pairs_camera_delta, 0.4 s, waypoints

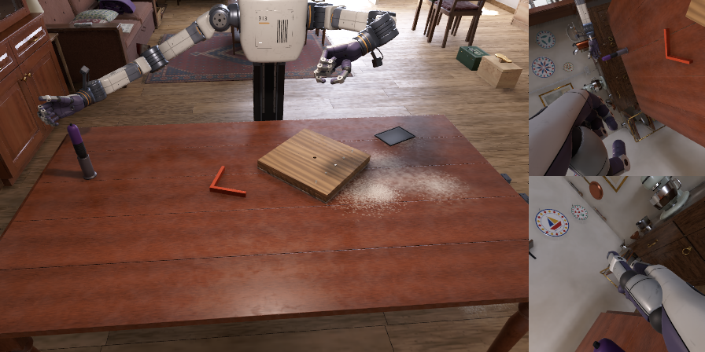R -695 -201 1254, 31 66 -69, -94 11 -32, 0, tips 65 96 79, 23 81 105, 4 84 111, -13 78 106, -31 69 91. L 178 -265 1056, -40 85 -33, 84 20 -50, 6, tips 17 -32 107, 18 -62 107, 7 -44 75, -10 -40 66, -21 -39 60. Base. Camera 856, 0 -78 -62

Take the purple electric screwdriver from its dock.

R: position x=+10 y=+35 z=+20 rotation rx=-2.9 ry=+8.0 rz=-3.1 thumb thumb_x=+0 thumb_y=+0 thumb_z=+0 index index_x=+0 index_y=-1 index_z=+0 middle middle_x=+0 middle_y=+0 middle_z=+0 ring ring_x=+0 ring_y=+0 ring_z=+0 little little_x=+0 little_y=+0 little_z=+0 | L: position x=+0 y=+0 z=+0 rotation rx=+0.0 ry=+0.1 rz=+0.0 grip=+1 thumb thumb_x=+0 thumb_y=+0 thumb_z=+0 index index_x=+0 index_y=-1 index_z=+0 middle middle_x=+0 middle_y=+0 middle_z=+0 ring ring_x=+0 ring_y=+0 ring_z=-1 little little_x=+0 little_y=+0 little_z=+0 | base forward=+0 left=+0 turn_left=+0.0
